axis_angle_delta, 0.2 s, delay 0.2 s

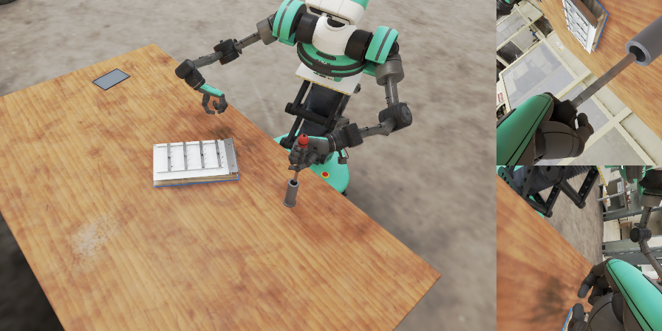R 548 -282 75, 39 39 -83, -69 72 1, 2, tips 18 35 106, 18 60 108, 6 43 74, -10 40 66, -22 39 60. L 796 150 239, 99 -9 -12, 11 98 17, 0, tips 35 -64 103, 20 -38 67, 5 -36 67, -9 -32 62, -22 -31 60. Base. Camera 1582 374 1115, -61 -29 -74, -49 87 6

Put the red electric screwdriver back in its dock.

right position: 0.0 0.0 0.0; gripper: 0.1; thumb: 0.0 0.1 0.0; index: 0.0 0.0 0.0; middle: 0.0 0.0 0.0; ring: 0.0 0.0 0.0; little: 0.0 0.0 0.0
left position: 0.1 0.0 -0.9; rotation: -0.20 0.98 0.08 0.2; thumb: -0.1 -0.1 -0.1; index: 0.1 -0.8 -1.2; middle: 0.0 -1.0 -0.8; ring: -0.1 -1.0 -0.6; little: 0.1 -0.8 -1.3
base: 0.0 0.0 0.0
